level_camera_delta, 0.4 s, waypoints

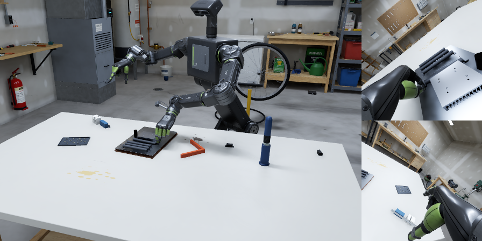R -366 458 1838, -22 94 -26, -62 -34 -70, 72, tips 15 -12 123, 15 106 123, 6 43 75, -10 40 66, -21 39 59. L -106 683 1479, -16 97 -17, 40 22 89, 0, tips 16 -52 122, 16 -60 124, 6 -44 67, -10 -41 60, -22 -40 54. Base. Camera 1476, 0 36 93, 100 0 0

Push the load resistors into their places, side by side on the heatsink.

R500500500500500500501t500500500i500501500m500500500r500500500l500500499 L501504501500500500500t500497499i500502499m500500501r500500501l500500501 B500500500
